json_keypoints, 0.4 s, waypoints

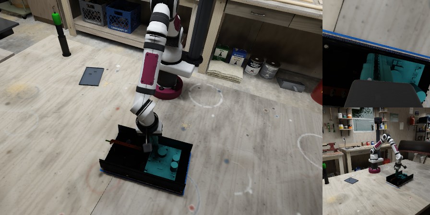R 352 83 801, -24 9 -97, -28 95 16, 6. Camera 760 214 1432, -67 -20 -72, -36 93 8
{"arm": {"points": [381.4, 71.6, 916.7, 355.9, 70.5, 798.8, 348.7, 95.3, 803.0]}}

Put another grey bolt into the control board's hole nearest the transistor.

{"arm": {"points": [381.2, 70.0, 915.1, 355.0, 71.5, 797.6, 349.4, 90.6, 800.8]}}
